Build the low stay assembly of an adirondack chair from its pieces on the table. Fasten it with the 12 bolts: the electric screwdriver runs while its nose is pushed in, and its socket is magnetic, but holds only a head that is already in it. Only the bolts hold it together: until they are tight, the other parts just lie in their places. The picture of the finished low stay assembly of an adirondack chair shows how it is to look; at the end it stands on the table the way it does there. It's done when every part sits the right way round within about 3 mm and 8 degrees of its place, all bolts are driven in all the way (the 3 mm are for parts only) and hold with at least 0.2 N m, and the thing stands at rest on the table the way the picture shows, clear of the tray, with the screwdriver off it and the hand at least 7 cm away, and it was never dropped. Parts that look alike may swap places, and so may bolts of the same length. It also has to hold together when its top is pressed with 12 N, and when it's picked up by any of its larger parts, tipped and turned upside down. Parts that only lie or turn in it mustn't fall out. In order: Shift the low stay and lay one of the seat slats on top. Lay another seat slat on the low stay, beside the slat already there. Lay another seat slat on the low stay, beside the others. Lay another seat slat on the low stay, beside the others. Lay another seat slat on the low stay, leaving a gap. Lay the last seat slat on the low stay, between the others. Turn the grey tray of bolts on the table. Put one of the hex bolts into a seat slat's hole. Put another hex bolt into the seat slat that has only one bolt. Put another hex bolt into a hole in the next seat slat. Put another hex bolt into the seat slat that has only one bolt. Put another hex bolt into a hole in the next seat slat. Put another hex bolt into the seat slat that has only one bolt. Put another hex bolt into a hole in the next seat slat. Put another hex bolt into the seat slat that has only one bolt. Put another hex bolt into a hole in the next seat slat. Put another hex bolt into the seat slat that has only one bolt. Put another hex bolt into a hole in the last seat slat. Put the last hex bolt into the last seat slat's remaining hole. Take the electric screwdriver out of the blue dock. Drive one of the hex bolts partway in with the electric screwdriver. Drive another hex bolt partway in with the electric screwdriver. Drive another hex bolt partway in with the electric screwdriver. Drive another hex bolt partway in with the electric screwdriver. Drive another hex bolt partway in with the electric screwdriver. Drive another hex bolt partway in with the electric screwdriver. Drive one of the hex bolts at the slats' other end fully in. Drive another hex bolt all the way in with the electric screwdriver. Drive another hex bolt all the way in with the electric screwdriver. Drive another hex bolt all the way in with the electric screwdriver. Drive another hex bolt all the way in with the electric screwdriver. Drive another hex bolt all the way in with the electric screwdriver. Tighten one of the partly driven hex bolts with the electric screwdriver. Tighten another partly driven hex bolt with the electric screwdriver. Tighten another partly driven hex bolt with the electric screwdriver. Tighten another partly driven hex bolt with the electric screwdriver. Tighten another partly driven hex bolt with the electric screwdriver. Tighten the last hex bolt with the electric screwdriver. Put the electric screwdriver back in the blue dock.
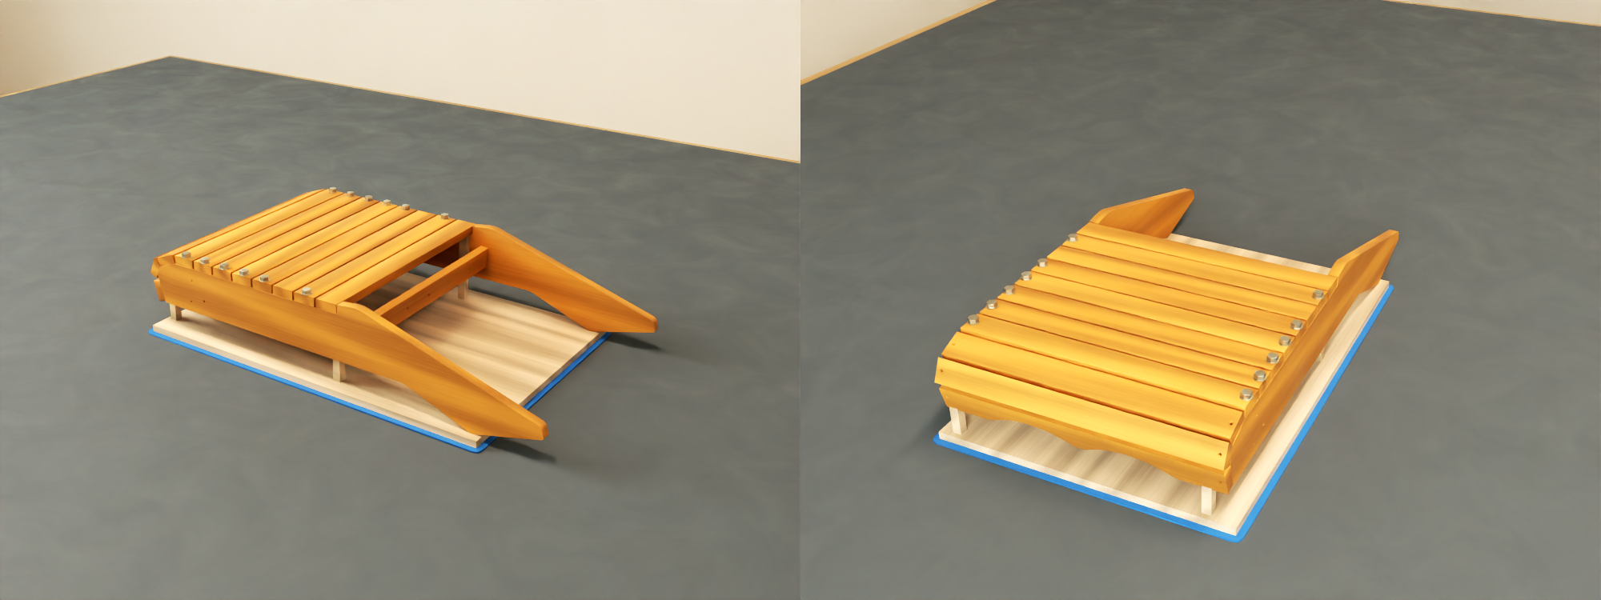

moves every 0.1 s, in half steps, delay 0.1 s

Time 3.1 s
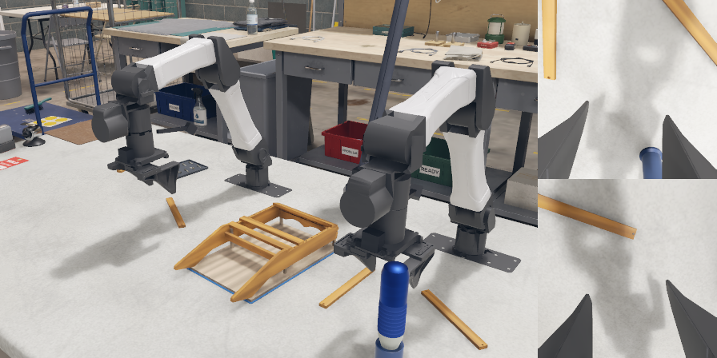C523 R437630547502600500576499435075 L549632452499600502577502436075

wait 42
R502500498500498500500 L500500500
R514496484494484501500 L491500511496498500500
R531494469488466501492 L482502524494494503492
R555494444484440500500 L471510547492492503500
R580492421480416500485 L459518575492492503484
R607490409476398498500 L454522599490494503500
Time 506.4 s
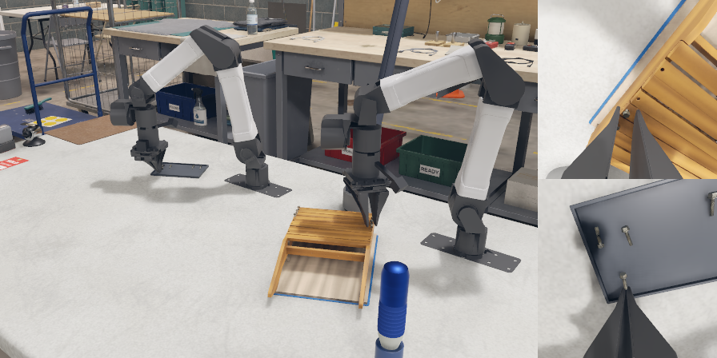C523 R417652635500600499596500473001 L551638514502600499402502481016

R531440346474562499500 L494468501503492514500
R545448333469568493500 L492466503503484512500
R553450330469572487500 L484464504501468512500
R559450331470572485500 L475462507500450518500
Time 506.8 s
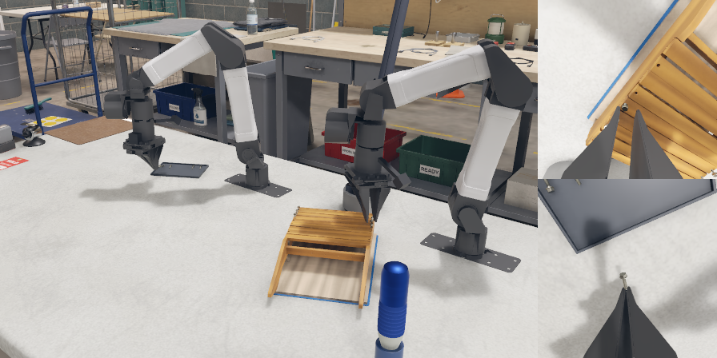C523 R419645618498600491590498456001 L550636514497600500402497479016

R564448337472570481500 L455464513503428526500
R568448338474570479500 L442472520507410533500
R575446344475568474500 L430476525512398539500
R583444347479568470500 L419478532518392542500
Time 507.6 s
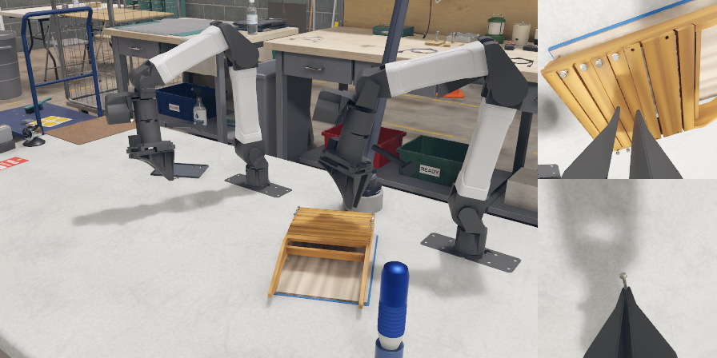C523 R438637576509596473556472422001 L539630519473596499440483422016

R627450383495566448500 L403470550543396546500
R632452390500564444500 L399468553547398545500
R636454396506564439500 L397468555551400547500
R639452401510562437500 L395468555555402547500
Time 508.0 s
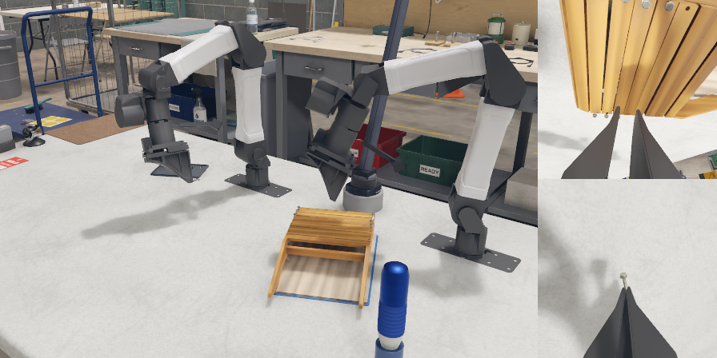C523 R453631560519592466530461413001 L530627525457590499482490402016

R642450409514560436500 L397476555557404544500
R639448420516556440500 L399484551561406542500
R630452436519548446500 L398488549565408542500
R614460452517538454500 L400490546569410541500
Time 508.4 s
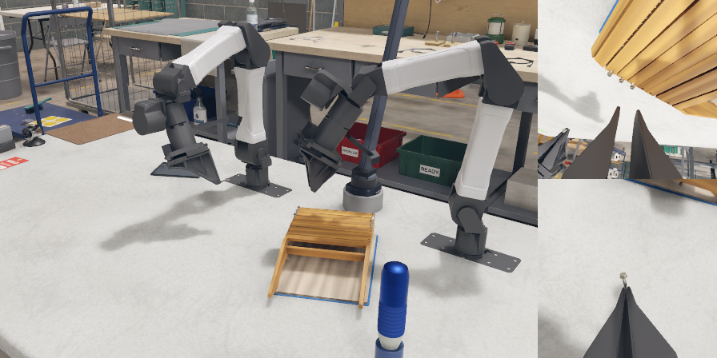C523 R474626546536586465498463407001 L517623533440580498526517405016

R583472469513526467500 L402488542573414541500
R555482484506514479500 L402480540576418540500
R533488491 L403474536579422542500
R520492496497504494500 L409474531577428542500
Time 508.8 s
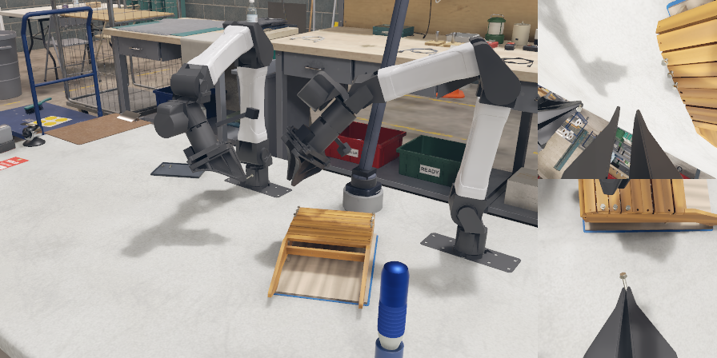C523 R485623541545583467484471406001 L506622538429570497551549429016

L422482526570438535500
L438492520557450528500
L459506514540466518500
R512492497 L479516508521480508500
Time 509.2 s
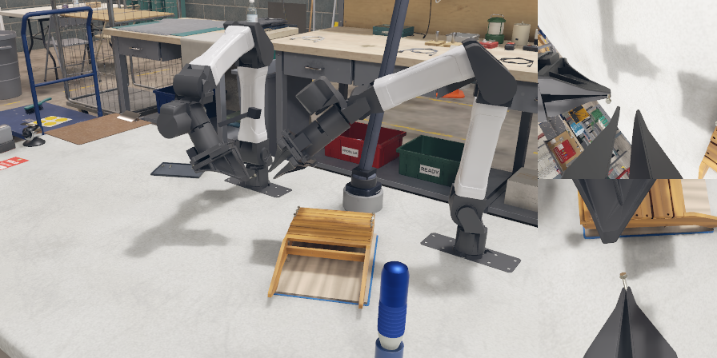C523 R486623541545583467483472406001 L497619541421561496556571459016

L490520505
L496520502
hold
hold
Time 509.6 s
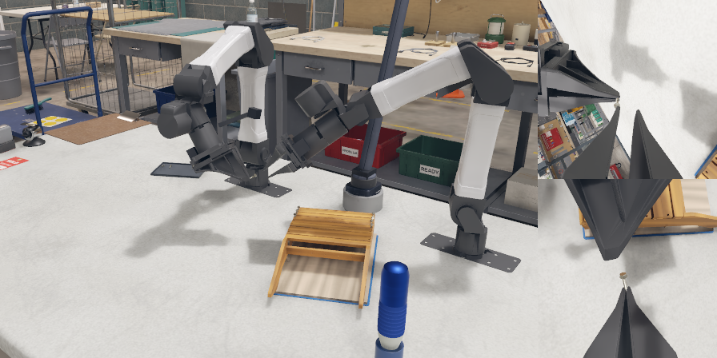C523 R486623541545583467483472406001 L495619542418558496556577470016

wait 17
L498518502
L484506500500500502500
L468492499501504506500
L459488496501506508500
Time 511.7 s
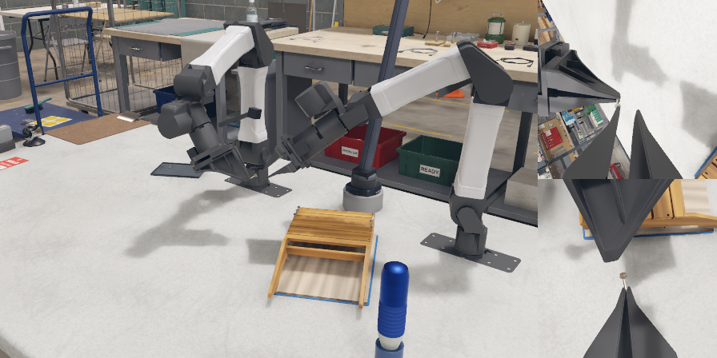C523 R486623541545583467483472406001 L494619542418558496556577470016

L455484497
L455478497
L459478496
L466482499
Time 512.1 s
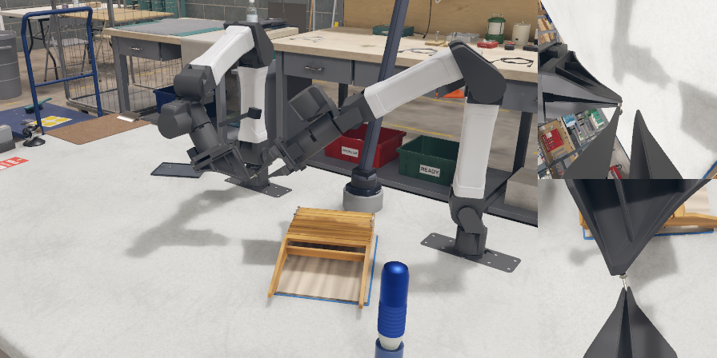C523 R486623541545583467483472406001 L490620541418557497555578469016

R510492499 L470486499
L476488498
hold
hold
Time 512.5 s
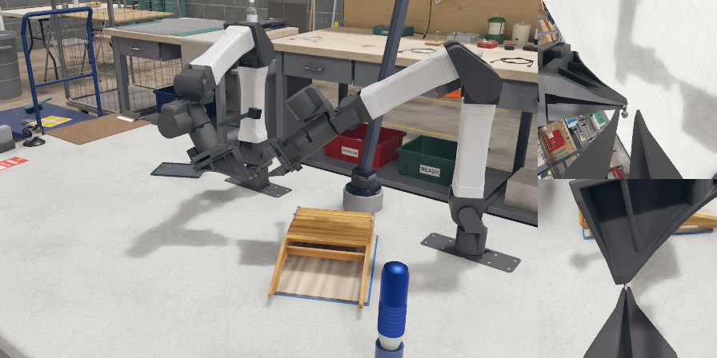C523 R486623541545583467483472406001 L489620541418557497555578469016

L482486500
hold
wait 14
L484486500500500504490
hold
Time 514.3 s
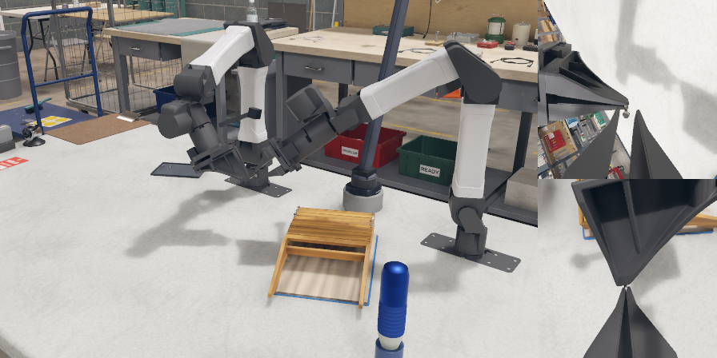C523 R486623541545583467483472406001 L489620540418556497554578469016

hold
hold
L484488500500500504497
hold
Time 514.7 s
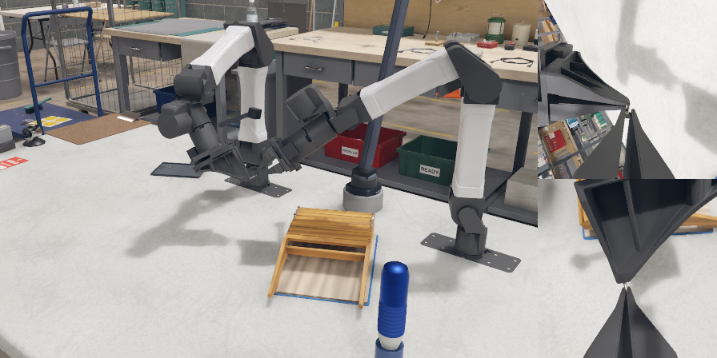C523 R486623541545583467483472406001 L489620541417556497554578469006

L484488500500500504505
hold
hold
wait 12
R510492499496500496515
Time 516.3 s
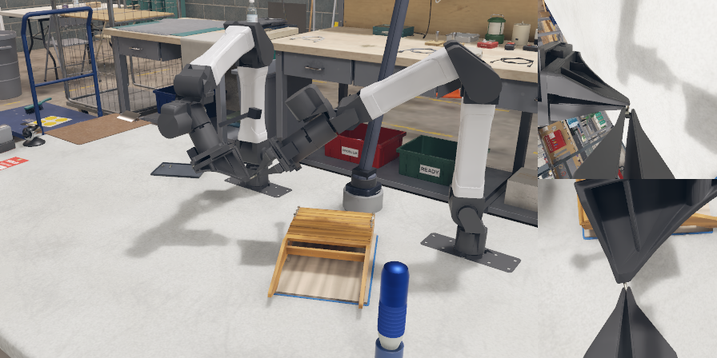C523 R486623541545583467483472406001 L488620541417556497554578469006

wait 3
L486490499
hold
hold
R502484504496498498500
R495470509494496501500
R482464520493492507500
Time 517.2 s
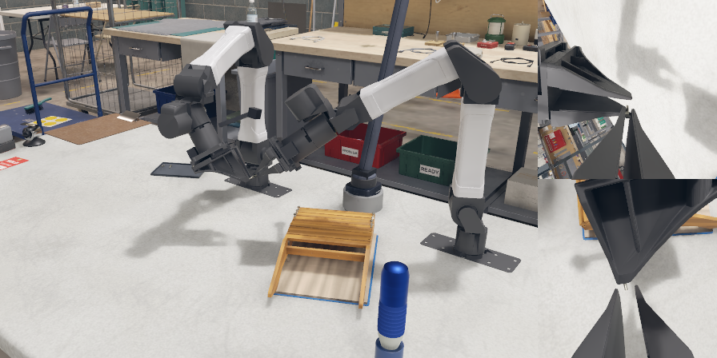C523 R486623541545583467483471406016 L488620541417556497554578469006

R469460531491486513500
R442466542485478526500 L496484498502500500500
R421480554478466540503 L510480495506498495500
R414498563477460547500 L523492490508494483500
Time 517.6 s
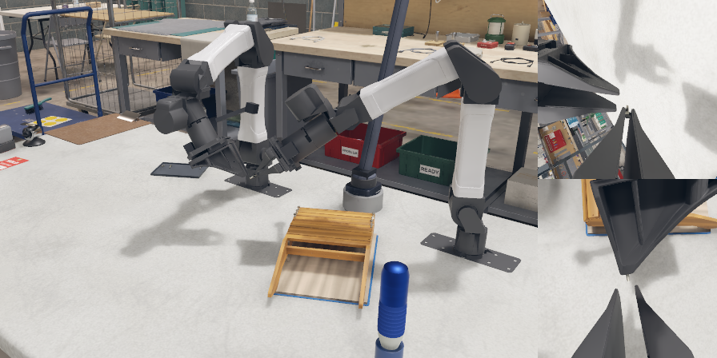C523 R483620543544583466486469406016 L488620540417556497554578469006

R417514569479458548495 L535514484511490467500
R425524570483458546500 L542526476515484454500
R431530569486458544500 L547530469518478444500
R426536580489456547500 L547534465522474437500
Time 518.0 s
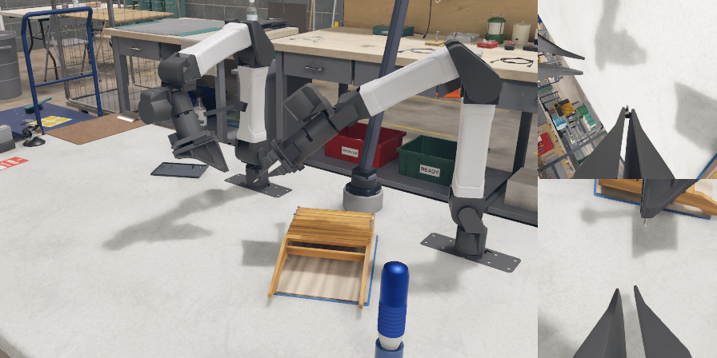C523 R471621551533587463506459409014 L492621539424565496564572473006

R415544597491452551500 L548542463523470431500
R403548614496448555500 L554548462525468429500
R394548625498444559503 L560546462525466429500
R393548634502438560500 L565540463523466429500
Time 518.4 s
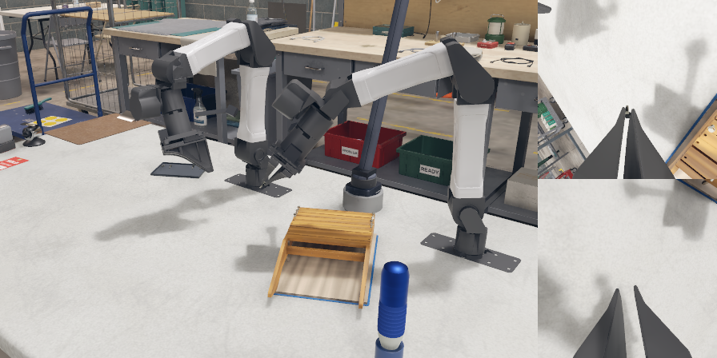C523 R462625561524590464525459412014 L494623534440580495580559485006

R402546639506434558495 L567536465523464431500
R408546644510432555500 L567532467523462433500
R415546649515430553500 L569530469522462435500
R421546653519430548500 L567528471520462440500
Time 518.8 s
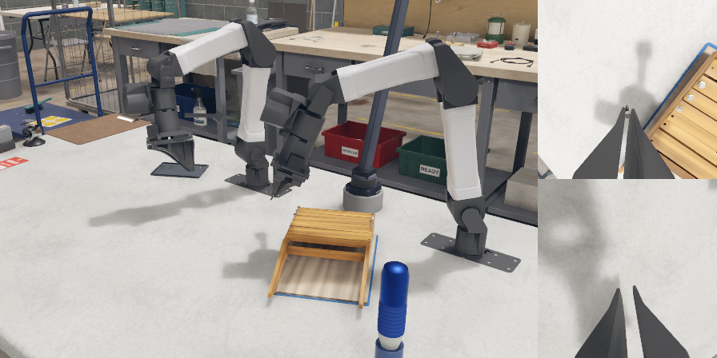C523 R448631578510594468551468420012 L500627528464593495593536503006

R428544658523428546500 L560526476518462444500
R436540661528426541500 L544524479516468456500
R442538663532426539503 L525522485513474469500
R452538664535424533500 L517526490510480479500
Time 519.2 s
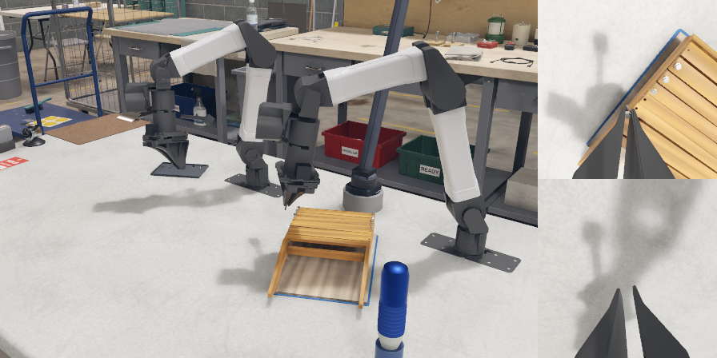C523 R439637599499597477573485433012 L507631523488599498597512519006

R460540663537422528494 L514532497507488485500
R470540662538422522500 L509522507505492493500
R482538657540424516500 L508508517504496502500
R492532642537430510500 L508506521504498504500
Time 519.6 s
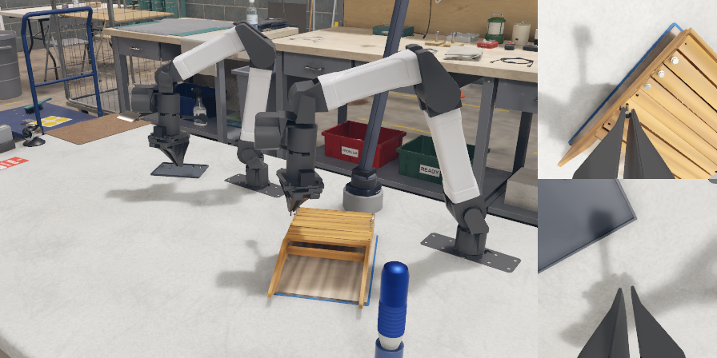C523 R435643621493599489589501454009 L509633522495600499597505525006

R502528620533442507500 L506502521502500504500
R507520592524456504500 L504496520
R508514563518470502500 L502490518
R506516542510482501500 L504490516
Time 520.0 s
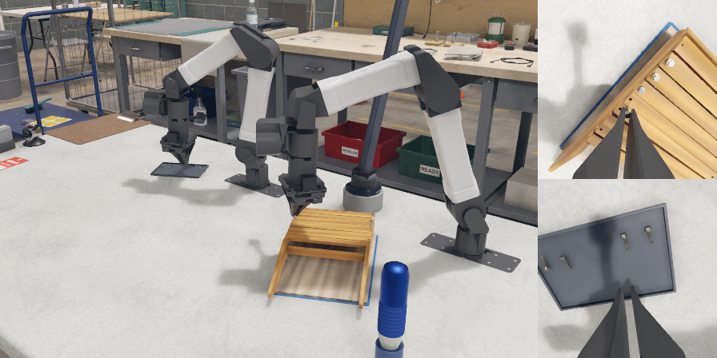C523 R437649638493600501597507476009 L510636524497600500597503526006

R505524528504492498500
R508526519500498496500
R512526515
R511524509497502494500
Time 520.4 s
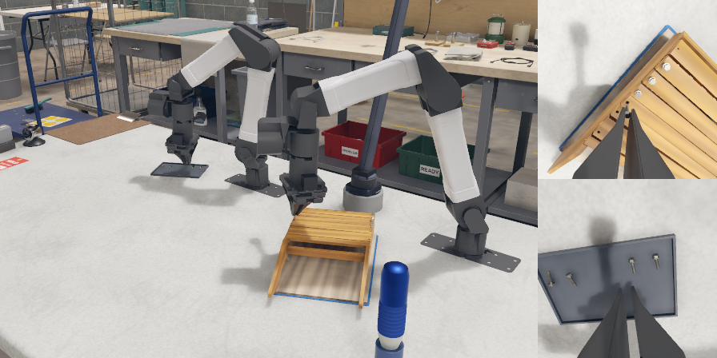C523 R437650643493600503598508482009 L511636524497600500597503525006

R511520505498500496500
hold
hold
R506512501
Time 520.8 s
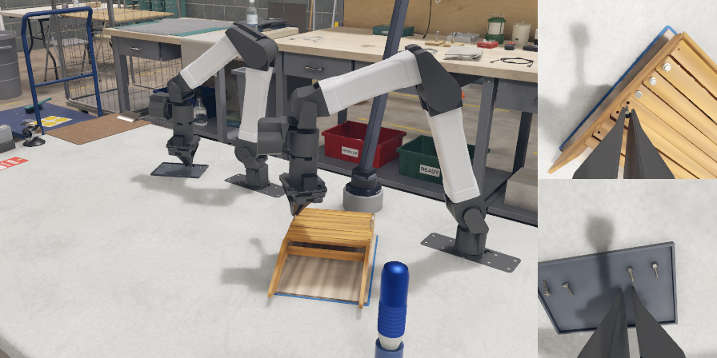C523 R438652644494600502598506481009 L511636524497600500597503526006

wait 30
R504508504 L501490508
R501500510500496500500 L497494510500496502500
R501496514502498502500 L497496510500494502500
R503496512500504502500 L495496511
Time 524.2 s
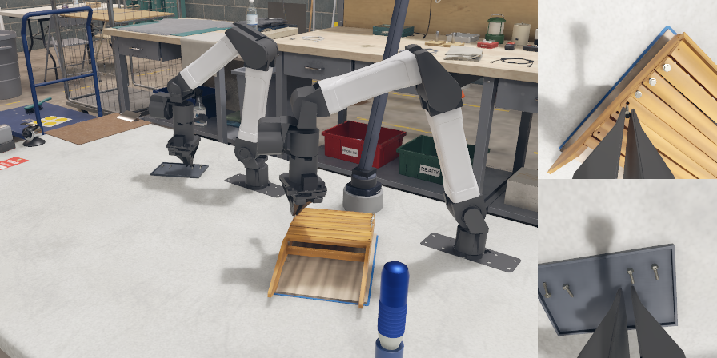C523 R438652644494600503598506481009 L511636525497600500596503526006

R505500508500508500500 L497500510500496500500
R509510505497508494500 L499510508500498496500
R512518503497508490500 L499518506499500494500
R512524501495508488500 L499522506
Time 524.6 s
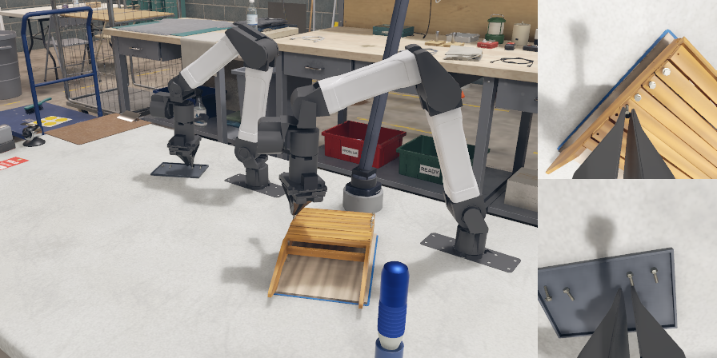C523 R439653645495600502598506480009 L510636525497600499596503527006

R512522501
R508516501497506492500 L498520504499500494500
R506510501
hold
